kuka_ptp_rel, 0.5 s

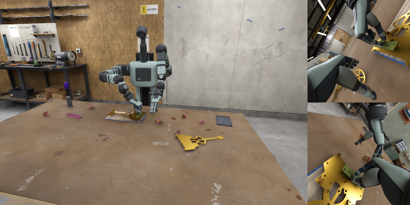R joints 89 20 95 70 59 -13 -113, 559 -4 47, -1 1 -100, 23 97 1, 0, tips 13 32 105, 13 47 106, 5 38 54, -9 35 48. L joints 137 -10 2 114 -10 28 -12, 561 110 60, 25 1 -97, -91 35 -23, 81, tips 13 10 103, 18 -89 104, 3 -89 105, -11 -90 102. Torso joints 606. Base. Camera 1662 139 526, -94 -3 -34, -3 100 0

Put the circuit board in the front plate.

R: PTP_REL {A1 -0.13, A2 0.04, A3 -0.13, A4 -0.08, A5 -0.17, A6 -0.02, A7 -0.13}
